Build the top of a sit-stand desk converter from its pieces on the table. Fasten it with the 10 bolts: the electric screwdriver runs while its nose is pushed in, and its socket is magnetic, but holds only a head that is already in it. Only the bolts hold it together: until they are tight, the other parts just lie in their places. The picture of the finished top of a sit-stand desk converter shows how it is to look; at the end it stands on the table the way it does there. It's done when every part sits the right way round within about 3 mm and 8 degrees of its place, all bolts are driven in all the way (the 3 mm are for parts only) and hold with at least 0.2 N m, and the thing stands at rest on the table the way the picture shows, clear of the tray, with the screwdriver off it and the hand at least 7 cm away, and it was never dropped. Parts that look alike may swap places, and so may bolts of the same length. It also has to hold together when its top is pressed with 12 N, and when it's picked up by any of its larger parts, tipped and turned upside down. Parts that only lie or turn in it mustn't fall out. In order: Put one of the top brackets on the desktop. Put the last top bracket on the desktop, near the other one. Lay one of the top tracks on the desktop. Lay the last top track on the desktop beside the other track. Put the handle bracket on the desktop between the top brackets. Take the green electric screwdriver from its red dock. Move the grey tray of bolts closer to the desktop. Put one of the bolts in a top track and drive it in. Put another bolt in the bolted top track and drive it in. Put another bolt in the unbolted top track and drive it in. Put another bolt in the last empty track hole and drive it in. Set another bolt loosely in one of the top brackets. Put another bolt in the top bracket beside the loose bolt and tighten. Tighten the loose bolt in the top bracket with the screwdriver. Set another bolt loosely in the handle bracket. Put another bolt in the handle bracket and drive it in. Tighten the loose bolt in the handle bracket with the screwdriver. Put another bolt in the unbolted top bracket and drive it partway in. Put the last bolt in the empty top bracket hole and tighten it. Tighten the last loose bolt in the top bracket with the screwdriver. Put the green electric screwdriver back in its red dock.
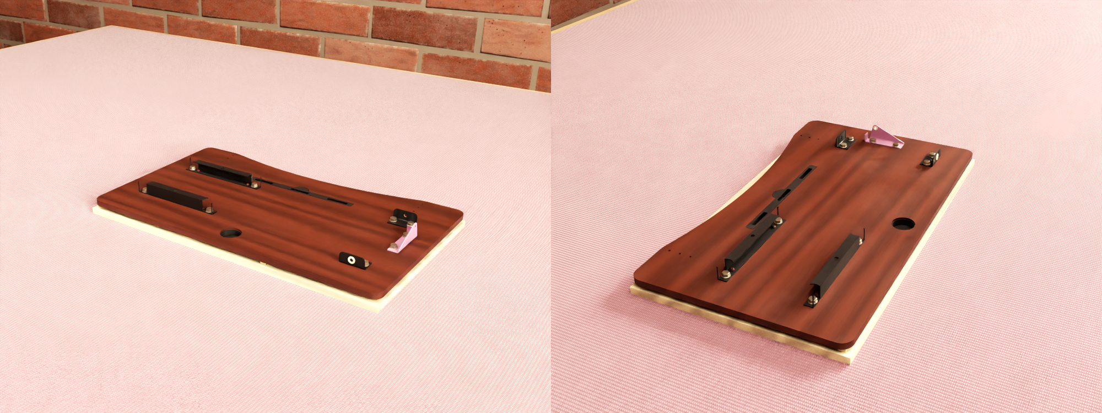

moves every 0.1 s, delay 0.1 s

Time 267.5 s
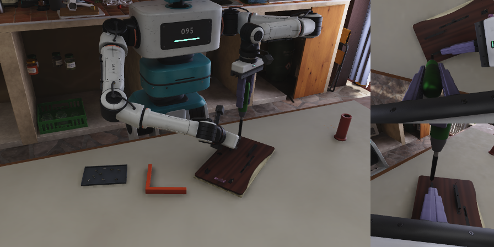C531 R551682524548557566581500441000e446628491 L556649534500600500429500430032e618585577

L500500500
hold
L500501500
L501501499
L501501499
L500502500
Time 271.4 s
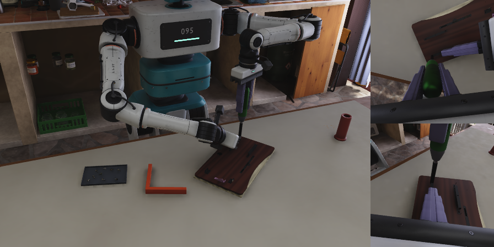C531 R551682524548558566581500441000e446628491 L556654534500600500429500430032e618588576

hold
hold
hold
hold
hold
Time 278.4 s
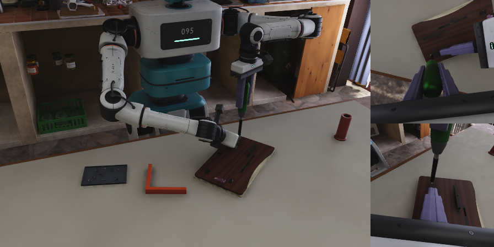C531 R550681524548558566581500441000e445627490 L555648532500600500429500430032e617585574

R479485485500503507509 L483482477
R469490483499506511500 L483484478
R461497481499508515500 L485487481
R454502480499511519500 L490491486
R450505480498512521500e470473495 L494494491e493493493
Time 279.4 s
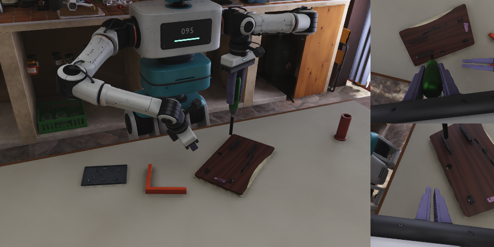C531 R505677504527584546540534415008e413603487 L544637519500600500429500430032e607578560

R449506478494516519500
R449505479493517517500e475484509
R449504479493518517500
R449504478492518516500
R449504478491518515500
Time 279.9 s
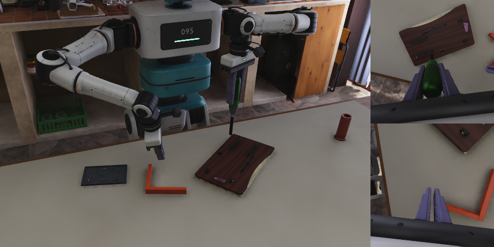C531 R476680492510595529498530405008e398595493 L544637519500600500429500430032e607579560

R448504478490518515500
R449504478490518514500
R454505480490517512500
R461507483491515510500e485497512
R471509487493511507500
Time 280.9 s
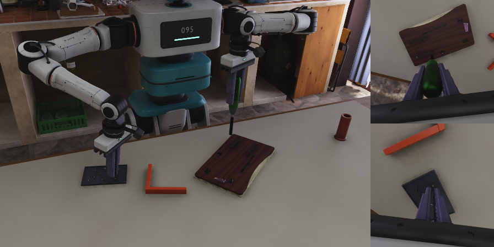C531 R442687478488599507452500413008e385594502 L544638519500600500429500430032e607578560

hold
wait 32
R500501500
R500502500500499500500
R500504500
R500504500500498500500
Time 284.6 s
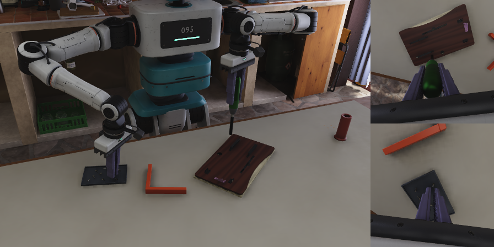C531 R442687478488599507453500412008e386595502 L544637519500600500429500430032e607578560

R500505500
R500505500500499500500
R499504500
R499503500
R499503500
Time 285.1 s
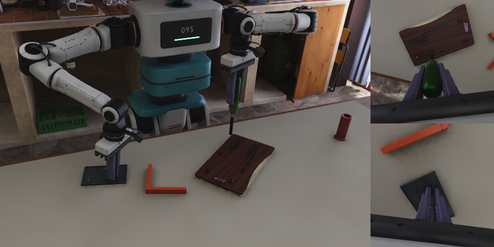C531 R441690478487599507454500411008e386595502 L544638519500600500429500430032e607578560

R500502500
hold
R500501500
R500501500500500500497
hold
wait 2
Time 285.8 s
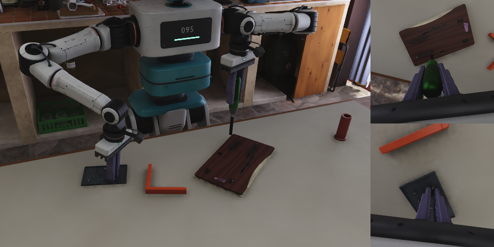C531 R441690478487599506454500411003e386596502 L544637519500600500429500430032e607578560

hold
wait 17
R500500500500500500497
R500499500
R500496500
R501489500
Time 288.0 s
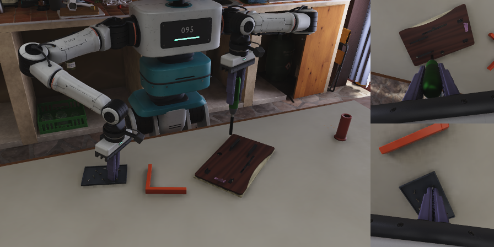C531 R441690478487599506454500411002e386596502 L544638519500600500429500430032e607578560

R504485501501498499500
R511483504503495497500
R520484508506492495500
R532488512510488492500
R541494515512485489500
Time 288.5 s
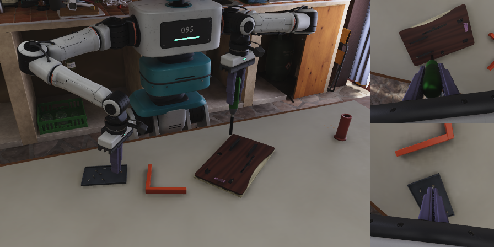C531 R447683480491599510461506408002e387594501 L544637519500600500429500430032e607578560

R548499518513482486500
R551501519513481483500e523506485
R552501519512481481500
R553501518511482480500
R553501518510482480500
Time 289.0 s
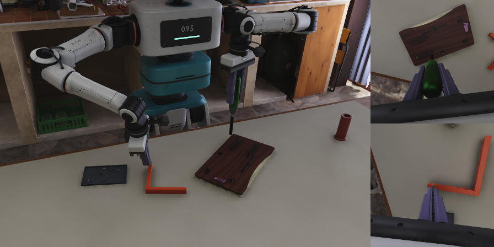C531 R473681489511594533499534406002e399597493 L544637519500600500429500430032e607577560

R553500518509483478500 L500499500
R553500518509484477500
R553499518508484476500e529522494
R552499519506485476500
R552499518505487475500
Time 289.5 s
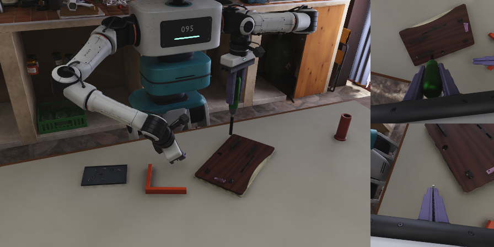C531 R503681498532576556545540420002e415609487 L544638519500600500429500430032e607578560

R551498518505488474500
R550499518504489474500
R548499517503491474500
R544498517502493477500
R536498517501495483500
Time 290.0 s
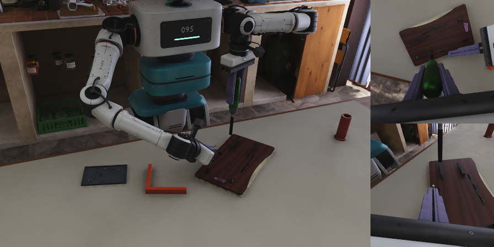C531 R531681508549551571576515437002e433625490 L544638519500600500429500430032e607578560

R527498516500497489500
R517498514500499494500
R510498511500500497500
R506499508
R504499505
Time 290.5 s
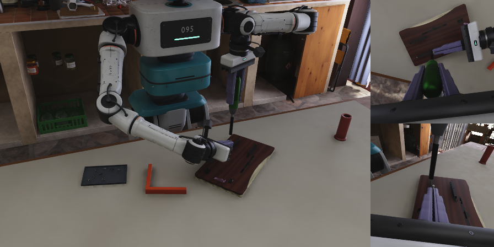C531 R545679516554540574581500442002e443632493 L544638519500600500429500430032e607578560

hold
hold
hold
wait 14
L501500499
L502501498
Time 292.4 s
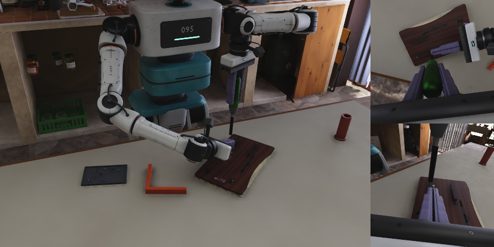C531 R546679517554540574581500442002e443632493 L544638519500600500429500430032e607578560

L504502498
L504503498
L503503498
L502503498
L501502499
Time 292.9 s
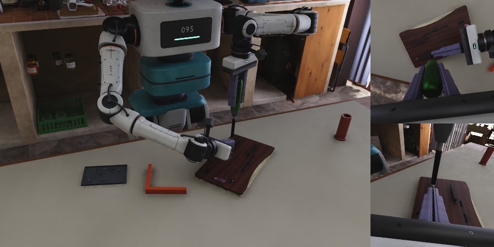C531 R546679517554540574581500442002e443632493 L546639518500600500429500430032e608579561

L500502500
L500502501
hold
L500500500
hold
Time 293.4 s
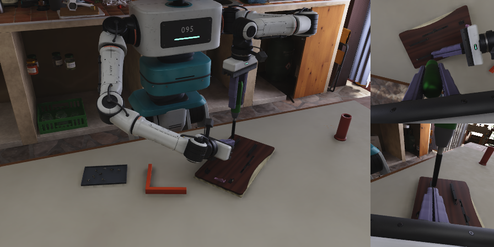C531 R546679517553540574581500442002e443632493 L546641518500600500429500430032e608580561

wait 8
L500500500500501500500
L500500500500505500500
L500500500500510500500
L500500500500519500500
L500500500500527500500
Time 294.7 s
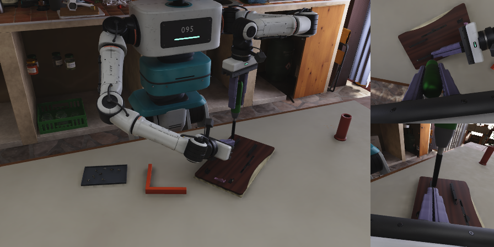C531 R546680517553540574581500442002e443632493 L546641518500600500421500439032e608580560

L500500501500532500500
L500500501500533500500
L500500500500521500500
L500500500500506500500
L500500500500488500500
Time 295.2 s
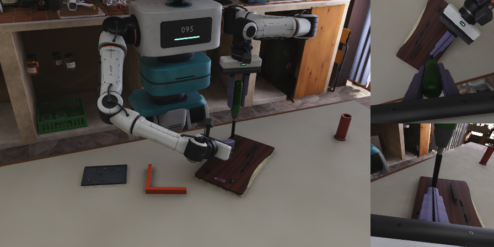C531 R546680517553540574581500442002e443632493 L546641518500600500401500483032e608582560

L500500500500472500500
L500500500500462500500
L500501500500458500500
L500501500500457500500
L500500500500457500500
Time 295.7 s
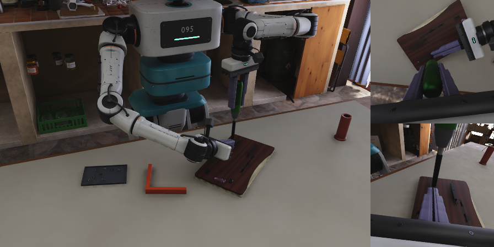C531 R546680517553540574581500442001e443632493 L546641518500600500429500429032e608581561

L499500500500460499500e499493501
R499500500e499497497 L499500500500465499500
L500499500500478500500
L500499500500494500500
L500500500500513499500
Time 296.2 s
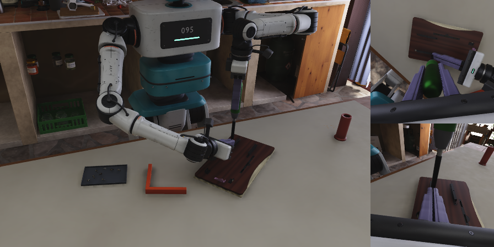C531 R546679517554540574581500442002e443631493 L546641518499600500481499402032e608578561

L500499500500528499500
L500499500500533500500
L501499501500531500500
L501499501500524500500
L500499500500515499500
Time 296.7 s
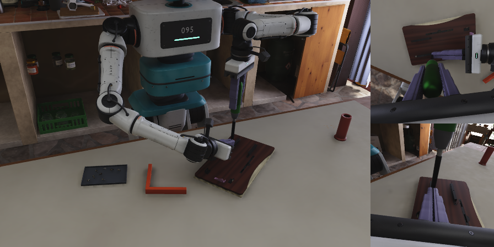C531 R546679517554540574581500442001e443631493 L546641518500600500439500420032e608580561

L500499500500507499500
hold
hold
hold
hold
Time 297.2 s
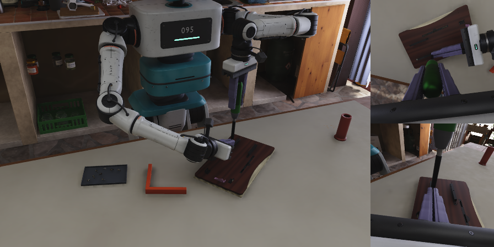C531 R546679517554540574581500442002e443631493 L546641518500600500429500430032e608580561

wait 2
L500498499
hold
L499498499
L499498499
L499498498
hold
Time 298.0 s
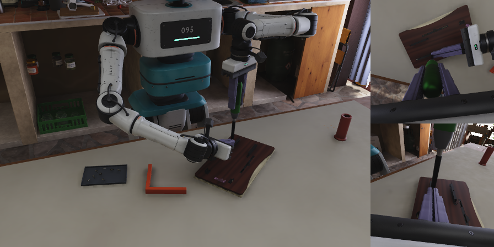C531 R546679517554540574581500442002e443631493 L546641518500600501429501430032e607580560

L499498499499501500500
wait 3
L500499499
hold
R500501501500500500514 L500498499
R500501501500500500508
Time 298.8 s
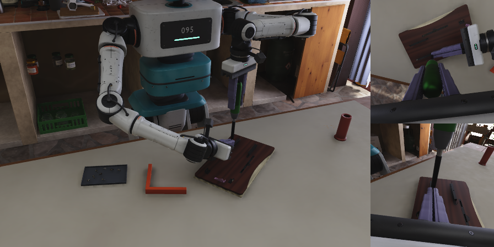C531 R546679517554540574581500442002e443631493 L546641517501600501428501430032e607580559

hold
hold
hold
R501499500
hold
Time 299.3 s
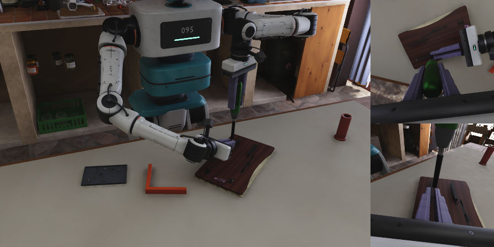C531 R546680517554540574581500442009e443631493 L546641517500600500428500430032e607580560

hold
hold
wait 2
R499500498
R497501497
R496502494499500501500
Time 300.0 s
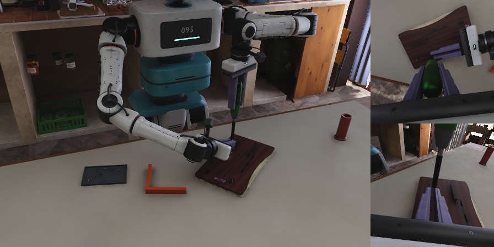C531 R546679516554540574581500442009e442631493 L546641517500600500428500430032e607580560

R494503490
R493504486496500503500
R493506484493500505500
R494507485491500506500 L500500500
R495507487491500506500 L500502500
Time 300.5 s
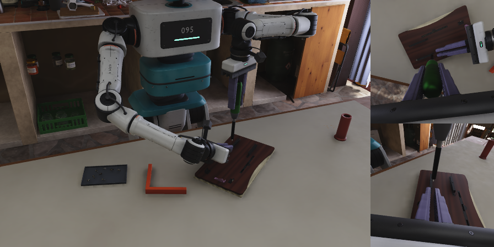C531 R542682510551549571581500442009e442627490 L546641517500600500428500430032e607580560

R497506491493500504500 L499505500
R499506495496500503500 L499507500
R499505498 L499508501
R500504500 L499509501
R500503501 L499508501
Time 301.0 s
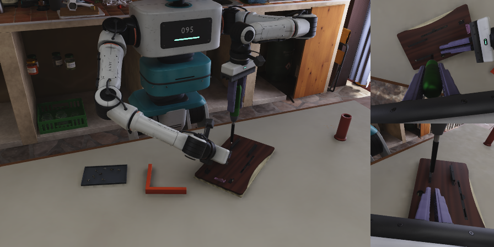C531 R541685506548558566581500441009e442625489 L545644517500600500428500430032e607582559

R500502500 L499507500
L500505500
L500504500
hold
L500501500
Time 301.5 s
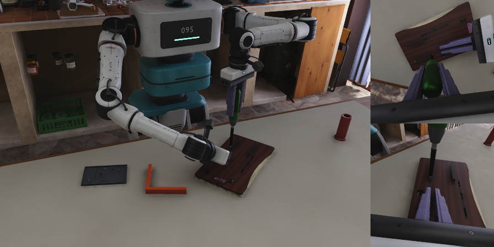C531 R541685506548557567581500442009e443625490 L545649517500600500428500430032e607584559

hold
hold
hold
hold
hold
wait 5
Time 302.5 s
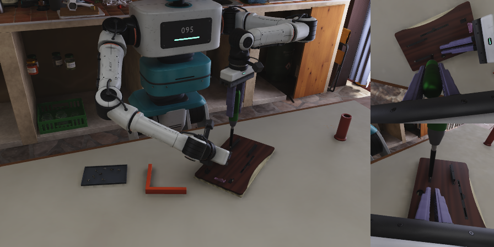C531 R541685506548557567581500442009e443625490 L545649517500600500428500430032e607584559

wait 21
L500500500
L500501499
L500502499
L500502499
L500502500
L500501500
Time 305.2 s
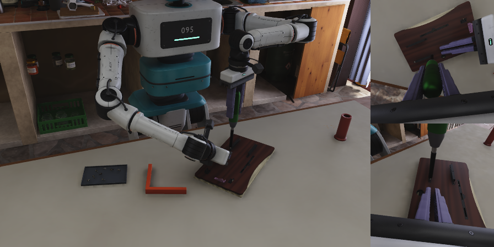C531 R541685506548557567581500442009e443625490 L545650517500600500428500430032e607585559

L500501500
L500501500
L500501500
hold
L500501500
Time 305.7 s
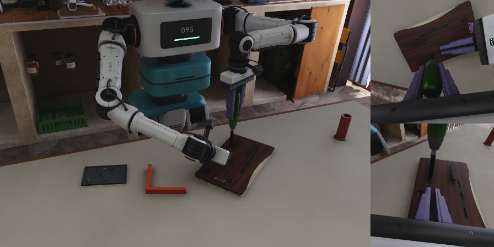C531 R541685506548557567581500442009e443625490 L545651517500600500428500430032e607585559

hold
L500501500
hold
L500500500
hold
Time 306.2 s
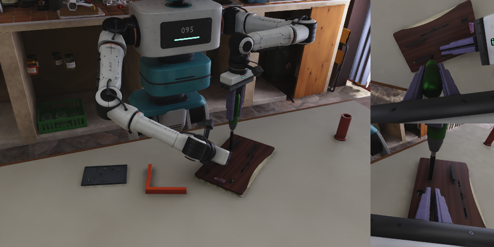C531 R541685506548557567581500442009e443625490 L545652517500600500428500430032e607586559

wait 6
L500500500
hold
L500500500
L500501500
L500502500
L500502500
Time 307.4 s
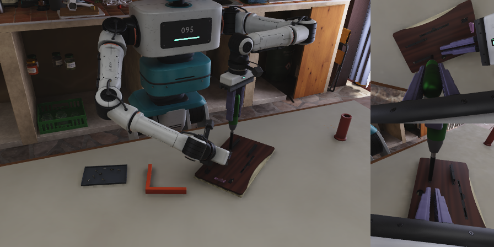C531 R541685506548557567581500442009e443625490 L545653517500600500428500430032e607586559

L500503500
L500505500
L500506500
L500505500
L500505500
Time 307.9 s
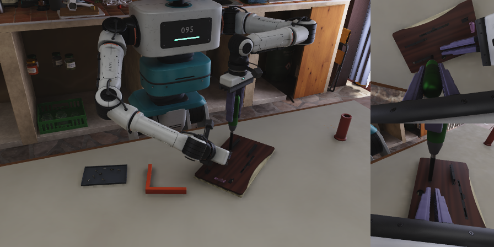C531 R541685506548557566581500442009e443625490 L545654517500600500428500430032e607587559

L501505500
hold
hold
hold
L500504500
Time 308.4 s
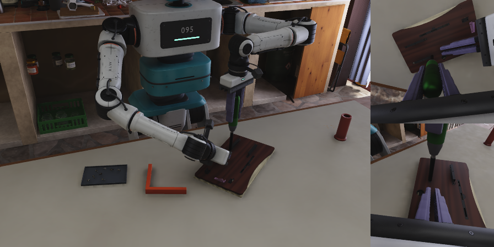C531 R541685506548557566581500442009e443625490 L545654517500600500428500430032e607587559

hold
hold
hold
hold
hold
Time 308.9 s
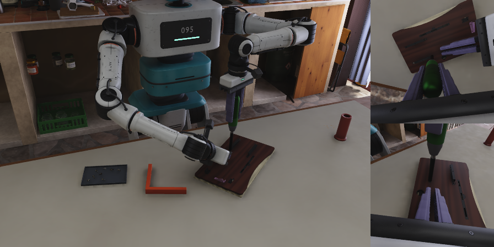C531 R541685506548557566581500442009e443625490 L545654517500600500428500430032e607587559

hold
hold
hold
hold
hold
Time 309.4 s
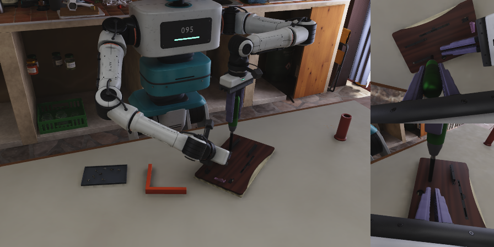C531 R541685506548557566581500442009e443625490 L545654517500600500428500430032e607587559

hold
hold
hold
hold
hold
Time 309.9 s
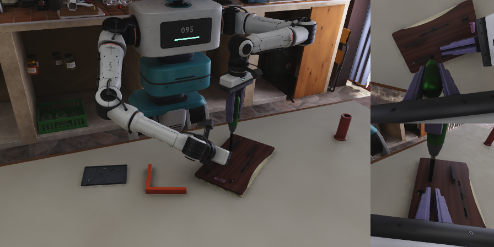C531 R541685506548557566581500442009e443625490 L545654517500600500428500430032e607587559

hold
hold
hold
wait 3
L500502500
L500501500
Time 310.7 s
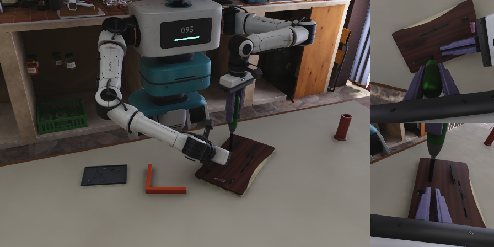C531 R541685506548557566581500442009e443625490 L545654517500600500428500430032e607587559

L500500500
L500499500
L500499500
L500499500
hold
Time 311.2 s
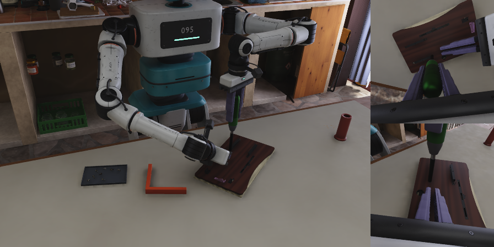C531 R541685506548557567581500442009e443625490 L545654517500600500428500430032e607587559

L500498500
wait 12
L500497500
L500496500
L500493500
L501491500
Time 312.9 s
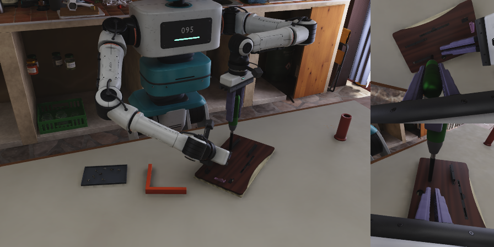C531 R541685506548557567581500442009e443625490 L545653517500600500428500430032e607587559

R499500500 L504489501
R499497500 L508486503
R498491497 L516483507
R496486494 L524483510
R492484492501503503500 L531483513
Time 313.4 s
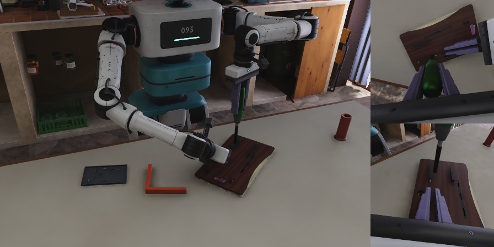C531 R540682505548558566581500441009e441624489 L552645520500600500428500430032e612583565

R489484492502505506500 L533485514e517493531
R492490494e491501500 L521491509
R498497498501501501500e497515507
Re501521511
Re502522512
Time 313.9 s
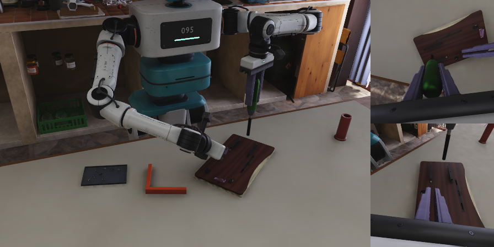C531 R537677502548559565578506438009e437626490 L561641523500600500428500430032e616581574

Re503522513
Re504522513
Re506521514 L500499500
Re508520515
Re509519515
